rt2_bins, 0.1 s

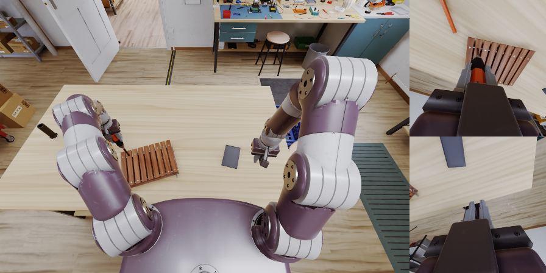R 351 -220 1054, -1 1 -100, -11 -99 -1, 12. L 485 468 977, -1 0 -100, 34 -94 0, 31. Base. Camera 13 3 1731, 55 1 -83, 2 -100 0

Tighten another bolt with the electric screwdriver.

0 128 128 128 128 128 128 223 128 128 128 128 128 128 255 128 128 128
